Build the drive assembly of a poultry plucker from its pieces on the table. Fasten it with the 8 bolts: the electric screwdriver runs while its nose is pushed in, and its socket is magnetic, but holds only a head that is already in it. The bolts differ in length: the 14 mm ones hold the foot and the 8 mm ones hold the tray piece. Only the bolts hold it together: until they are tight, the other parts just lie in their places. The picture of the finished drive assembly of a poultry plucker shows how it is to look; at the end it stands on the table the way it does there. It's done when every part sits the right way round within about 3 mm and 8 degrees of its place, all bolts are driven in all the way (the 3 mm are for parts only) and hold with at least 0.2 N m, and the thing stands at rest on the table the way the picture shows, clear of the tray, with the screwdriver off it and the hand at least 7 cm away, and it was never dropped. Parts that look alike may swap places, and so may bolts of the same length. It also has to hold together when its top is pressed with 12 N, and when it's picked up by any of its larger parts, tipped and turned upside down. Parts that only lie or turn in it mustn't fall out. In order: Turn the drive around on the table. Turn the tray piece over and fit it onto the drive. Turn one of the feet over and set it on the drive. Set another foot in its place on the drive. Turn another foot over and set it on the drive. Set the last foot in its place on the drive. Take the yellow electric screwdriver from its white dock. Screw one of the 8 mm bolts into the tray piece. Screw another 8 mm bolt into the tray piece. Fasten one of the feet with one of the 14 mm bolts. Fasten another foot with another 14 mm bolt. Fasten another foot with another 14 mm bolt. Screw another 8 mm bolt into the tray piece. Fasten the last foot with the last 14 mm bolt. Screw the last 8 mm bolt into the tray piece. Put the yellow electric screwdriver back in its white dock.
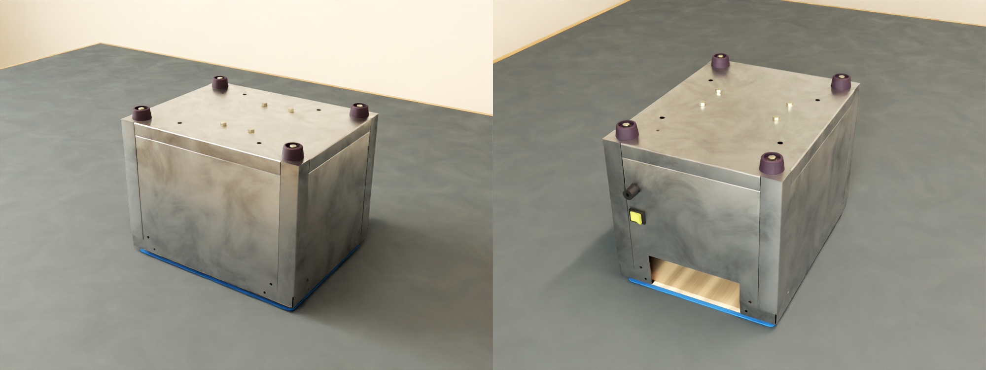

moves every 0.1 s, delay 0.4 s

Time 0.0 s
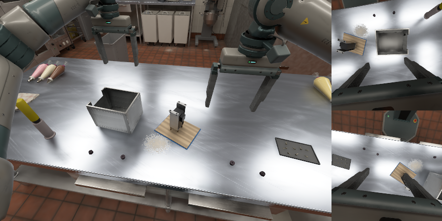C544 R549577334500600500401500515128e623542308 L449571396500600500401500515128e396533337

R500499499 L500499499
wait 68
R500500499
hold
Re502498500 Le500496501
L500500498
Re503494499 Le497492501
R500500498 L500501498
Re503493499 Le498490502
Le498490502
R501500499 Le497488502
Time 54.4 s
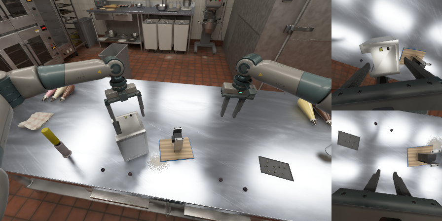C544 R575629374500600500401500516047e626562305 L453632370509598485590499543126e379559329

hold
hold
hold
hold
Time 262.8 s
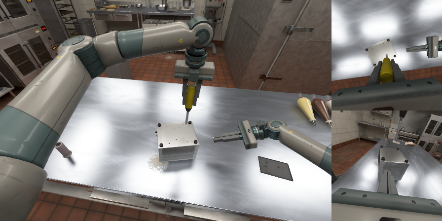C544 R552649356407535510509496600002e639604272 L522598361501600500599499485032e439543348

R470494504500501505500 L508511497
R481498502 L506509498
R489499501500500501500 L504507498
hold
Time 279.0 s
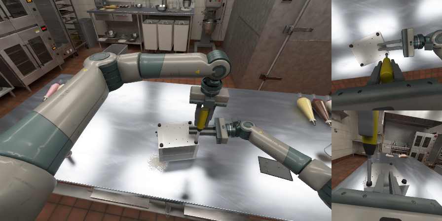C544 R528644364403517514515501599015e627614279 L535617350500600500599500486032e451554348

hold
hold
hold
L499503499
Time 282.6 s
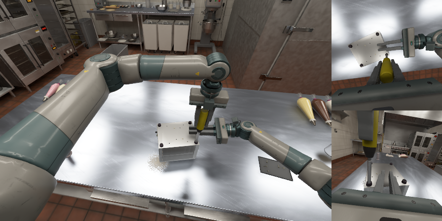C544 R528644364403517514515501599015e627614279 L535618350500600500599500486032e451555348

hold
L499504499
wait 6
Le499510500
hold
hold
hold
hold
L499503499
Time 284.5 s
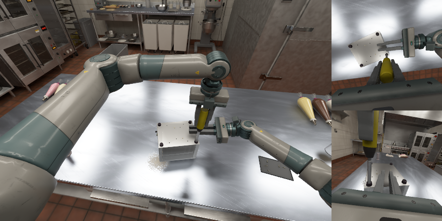C544 R528643364403517514515501599015e628613279 L535617350500600500599500486032e451555348

L500505499
L500506499
L499506499
hold
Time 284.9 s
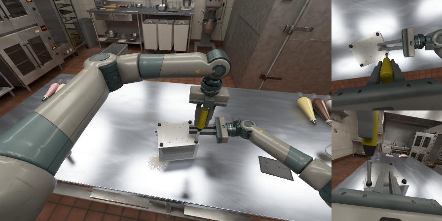C544 R528643364403517514515501599015e628613279 L535616350500600500599500486032e451555348

hold
hold
hold
hold
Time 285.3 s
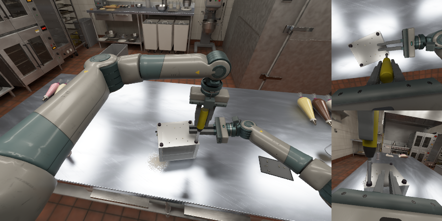C544 R528643364403517514515501599015e628613279 L535617350500600500599500486032e451555348

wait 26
R501499499
R505498499 L499502499
R512498497498500499500 L499501499
R522500495494501498500 L499498499
R532503492488502497500 L499494499
R541507490479504495500 L498488500
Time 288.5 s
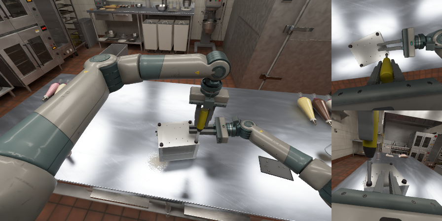C544 R528643364403517514515501599015e628613279 L535617350500600500599500486032e451555348

R546511488471506492500 L496481502
R548514486463509490500 L491471506
R548516484459511488500 L485466510
R547518483456514487500 L479464517
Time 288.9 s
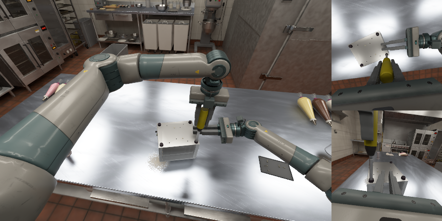C544 R535644363403521514516509598015e633609276 L535616350500600500599500486032e451555348

R547519483456516486500 L475464522
R548519483457519486500e518461500 L473468525
R549518483458521486500 L474473522
R549517483460524485500 L479480517
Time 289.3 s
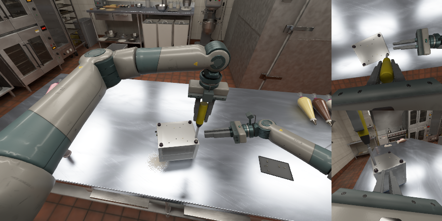C544 R551649359408536512529544585015e642597273 L532608352500600500599500485032e447549348

R548517483461526485500 L485486510
R547518484462528485500
R547519485464530485500
R546519486466531485500
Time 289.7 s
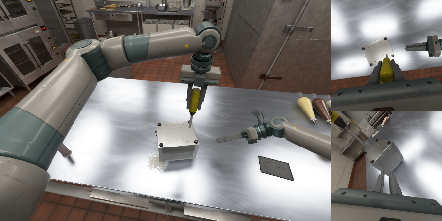C544 R567655353417555509552571548015e648585272 L524598360501600500599499486032e440544348

R547518486468533484500
R547517485470535484500
R547517484471537484500e504477500
R547517484473539484500
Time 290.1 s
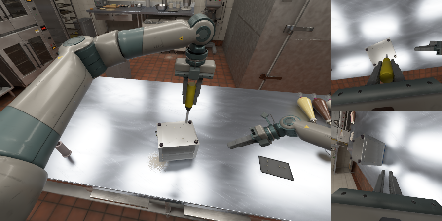C544 R582661349430571506571570497015e651576270 L522596362500600500599500486032e439543348

R547516485475540484500
R548516485477541484500
R548515486480542484500
R549514486482542484500
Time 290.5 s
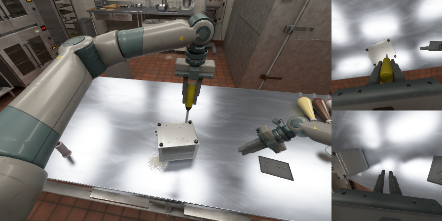C544 R598667344445584504570548448015e653568269 L522596362500600500599500486032e439543348

R546513487484541484500
R540514489487537486500
R531516491490530488500e497503506
R521516493493521492500
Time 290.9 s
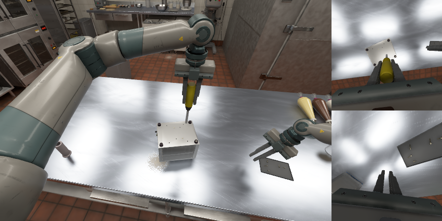C544 R614673340463593503543520412015e655563268 L522596362500600500599500486032e439543348

R512515495496513495500
R506511497
R502507499
R499504499
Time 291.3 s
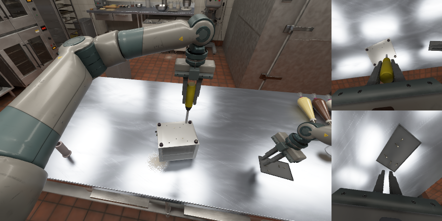C544 R627678337478597501507503400015e654562268 L522596362500600500599500486032e439543348

hold
hold
hold
R499498499
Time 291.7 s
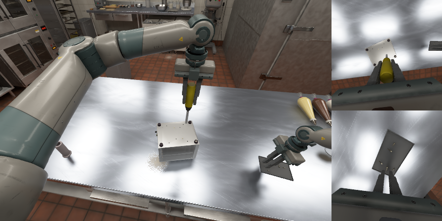C544 R629682336480598500499500400015e654564269 L522597362500600500599500486032e439544348

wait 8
R499499499499500500497
R499500500
R499502500500501500497
R499503501500501499500
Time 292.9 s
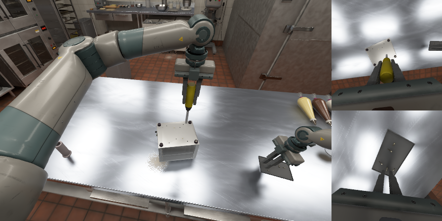C544 R629683336481598500499500400015e654564269 L522597362500600500599500486032e439543348

R499504501
R499504500
R499504499500501500500
R499503499
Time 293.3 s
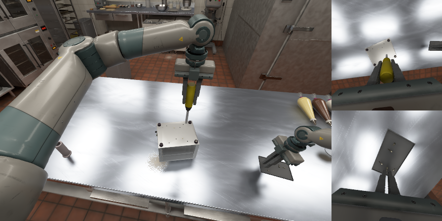C544 R629683336480598500498499400009e653565270 L522597362500600500599500486032e439544348

R499503499
R499502499
R499502498
R499501499
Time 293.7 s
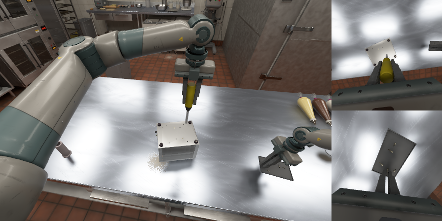C544 R629685337481598500498499400009e653566270 L522597362500600500599500486032e439543348

R499501499
R499498499
hold
hold
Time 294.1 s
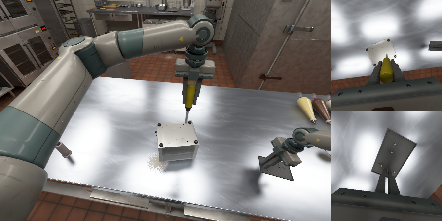C544 R629686337481598500497499400008e653566271 L522596362500600500599500486032e439544348

hold
hold
hold
hold
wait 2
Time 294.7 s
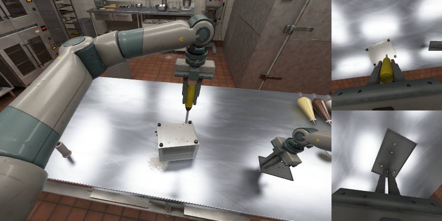C544 R629686337481598500497499400009e653566271 L522596362500600500599500486032e439544348

hold
hold
hold
hold
R499499499500500500497
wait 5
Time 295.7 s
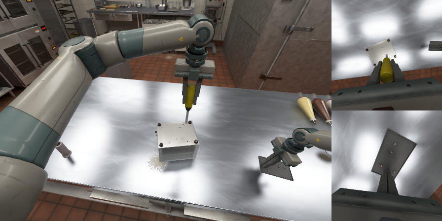C544 R629686337481598500497499400002e653566271 L522596362500600500599500486032e439543348

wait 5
R499499499500500500497
R498496499
R498493499501499500500
R493486502504496499500
R486479504508491499500
R475473508514483498500
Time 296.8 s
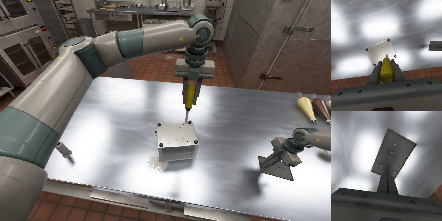C544 R629686337481598500497499400002e653566271 L522597362500600500599500486032e439544348

R465468512521476498500
R456466516526470498500
R450465519530466498500
R446466519532464498500e506496485
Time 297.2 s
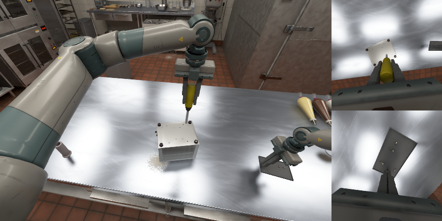C544 R627682337481598504503504400002e654563268 L522597362500600500599500486032e439543348

R444467519533463498500
R444468517533462498500
R443469515533462498500
R442470514533462498500e500506500
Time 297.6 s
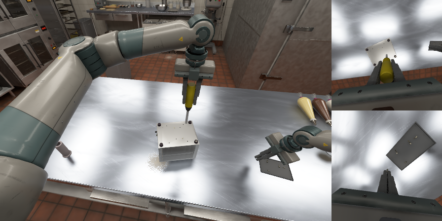C544 R613672343480595525536531412002e658560261 L522596362500600500599500486032e439544348

R441472513533462498500
R442473513533462498500
R442473511533462498500
R443475510533463497500
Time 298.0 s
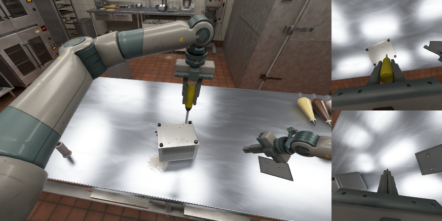C544 R596662349467582546567555451002e659562258 L522597362500600500599500486032e439544348

R444477510533463497500e480487545
R443480509533463497500
R442482508532462497500
R442485506532462497500
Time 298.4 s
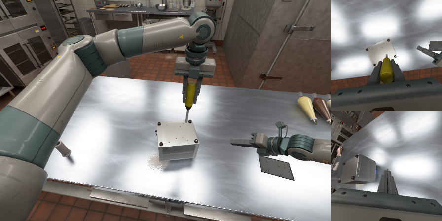C544 R577652354446564555579562505002e656559264 L522595362500600500599500486032e439543348

R443486505532462497500 L499499498
R444488505532463497500 L501501498
R446490505531464498500 L503503498
R449493504527468498500 L506507497
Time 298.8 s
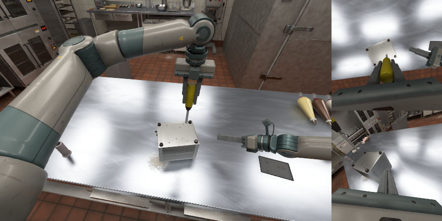C544 R559647357426547548567547557002e649558279 L522596362500600500599500486032e439543348

R453495503523474498500 L508509497
R461497502516482498500 L509511497
R470497502510489499500 L509511497
R480497501 L507509497
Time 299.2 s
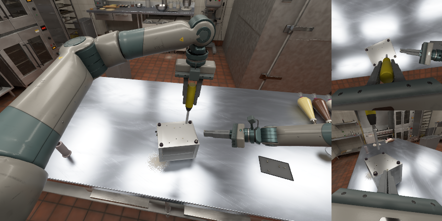C544 R542644359411535528536518591002e637560295 L523597362500600500599500486032e440544348

R487498501 L504507497
L502504498
L500502499
hold
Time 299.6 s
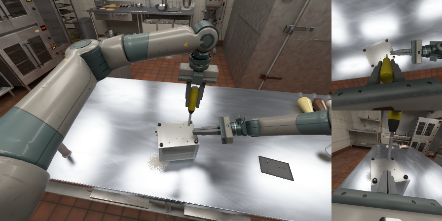C544 R530643360407533515516501599002e629561302 L526601361500600500599500486032e443546347

L499499499
hold
hold
hold
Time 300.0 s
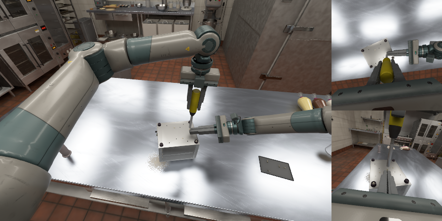C544 R528643361407533515516500599002e629561303 L527603361500600500599500486032e444547348

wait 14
L498500499
L499502499
L499505499
L499505499
L499505498
L498503498
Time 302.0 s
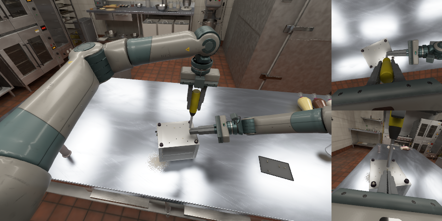C544 R528643361407533515516500599002e629561303 L527604361500600500599500486032e444548348

L498502499500504500500
L498501500500511500500
L498501500500518500500
L498501499501522500500
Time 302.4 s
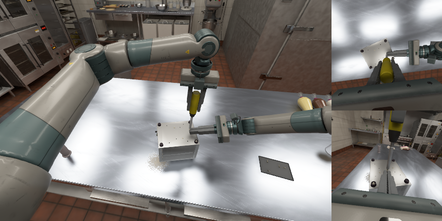C544 R528643361407533515516500599002e629561303 L527606361500600500599500486032e444549348

L497500498501523500500
L498499497501523500500
L499499497501523500500
R499497499 L500499498500524500500
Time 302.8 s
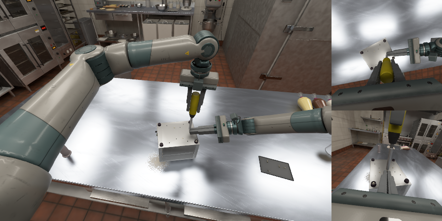C544 R528643361407533515516500599002e629561303 L527607361501600500596499473032e443549348

L501499499500524500500
L500500500500524500500
L499499500500515500500
L498499500500500499500
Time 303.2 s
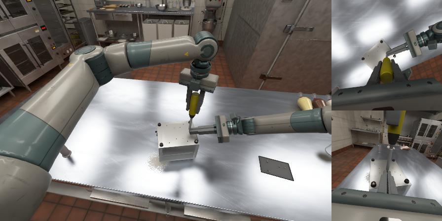C544 R528643360407533515516500599002e629561303 L527607360501600500586500449032e443549348

L498499499500482499500
L498499499500466499500
L499499499500456500500
L499499499500450500500
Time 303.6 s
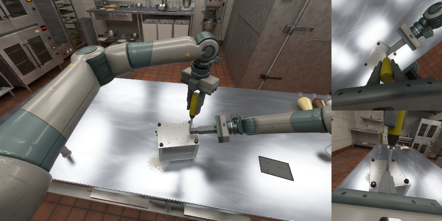C544 R528643361407533515516500599000e629561303 L527607361500600500572500431032e444550348

R499499499 L500500499501448500500
L499499499501448500500
L499499499500448500500
L499499499500447500500
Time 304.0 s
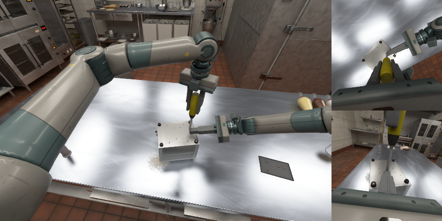C544 R528643361407533515516500599001e629561303 L527607361500600500592499462032e443550348

L499500499500456500500
L499499499500472500500
hold
hold
